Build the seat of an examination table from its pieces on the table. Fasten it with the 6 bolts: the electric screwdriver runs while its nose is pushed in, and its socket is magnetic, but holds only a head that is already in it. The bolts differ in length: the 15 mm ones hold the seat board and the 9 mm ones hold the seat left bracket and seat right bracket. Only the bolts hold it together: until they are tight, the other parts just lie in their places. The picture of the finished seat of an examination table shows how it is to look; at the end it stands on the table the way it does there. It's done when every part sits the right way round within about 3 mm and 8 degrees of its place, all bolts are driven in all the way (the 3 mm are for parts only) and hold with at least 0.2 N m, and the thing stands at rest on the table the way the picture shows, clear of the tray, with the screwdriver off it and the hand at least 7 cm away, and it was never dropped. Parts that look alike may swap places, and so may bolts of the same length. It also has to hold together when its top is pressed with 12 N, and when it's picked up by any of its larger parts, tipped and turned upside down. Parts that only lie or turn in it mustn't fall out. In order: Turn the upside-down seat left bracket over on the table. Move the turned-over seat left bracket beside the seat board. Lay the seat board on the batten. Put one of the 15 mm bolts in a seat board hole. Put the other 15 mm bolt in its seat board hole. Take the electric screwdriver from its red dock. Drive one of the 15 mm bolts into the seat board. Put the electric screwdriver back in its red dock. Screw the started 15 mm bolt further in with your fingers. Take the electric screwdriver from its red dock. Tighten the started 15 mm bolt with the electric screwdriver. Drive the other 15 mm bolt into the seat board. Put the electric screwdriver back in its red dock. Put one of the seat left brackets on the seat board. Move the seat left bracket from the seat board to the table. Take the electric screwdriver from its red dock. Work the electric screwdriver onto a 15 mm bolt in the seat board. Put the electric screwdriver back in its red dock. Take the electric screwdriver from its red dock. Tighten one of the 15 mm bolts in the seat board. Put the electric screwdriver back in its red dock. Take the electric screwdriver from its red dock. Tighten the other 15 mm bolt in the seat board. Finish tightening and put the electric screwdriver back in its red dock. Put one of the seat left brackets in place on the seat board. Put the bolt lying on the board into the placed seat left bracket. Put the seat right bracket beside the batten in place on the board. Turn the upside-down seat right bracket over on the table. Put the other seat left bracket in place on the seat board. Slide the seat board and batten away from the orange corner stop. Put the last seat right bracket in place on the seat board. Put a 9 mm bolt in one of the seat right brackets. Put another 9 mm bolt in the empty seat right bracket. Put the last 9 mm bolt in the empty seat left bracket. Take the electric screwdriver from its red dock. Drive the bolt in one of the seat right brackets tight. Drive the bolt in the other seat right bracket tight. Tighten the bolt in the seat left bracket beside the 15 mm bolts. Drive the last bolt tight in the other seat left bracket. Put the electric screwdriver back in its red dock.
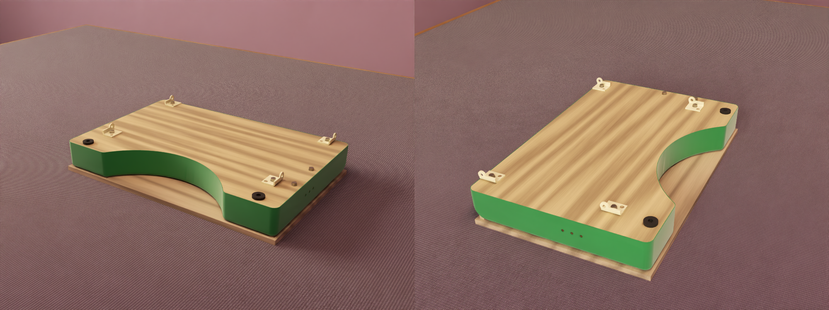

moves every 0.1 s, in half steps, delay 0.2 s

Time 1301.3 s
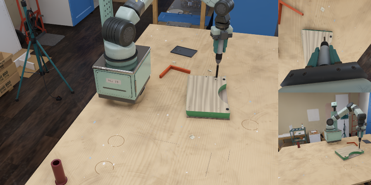C536 R589695602501600500599499512032e522605636

hold
hold
hold
hold
hold
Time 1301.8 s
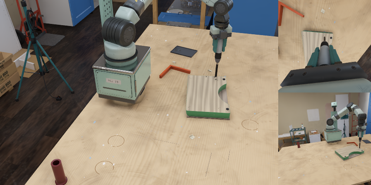C536 R589695603501600500599499512032e522605637

hold
hold
hold
hold
hold
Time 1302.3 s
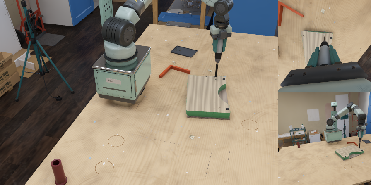C536 R589695603501600500599499512032e522605637

hold
hold
hold
hold
hold
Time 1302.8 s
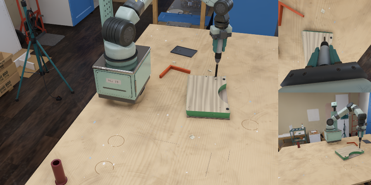C536 R589695603501600500599499512032e522605637

hold
R501498502
R502498506
R502498506
R501498504
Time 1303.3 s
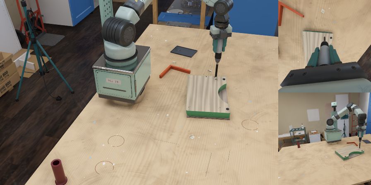C536 R589695603501600500599499512032e522605637

hold
hold
hold
hold
hold
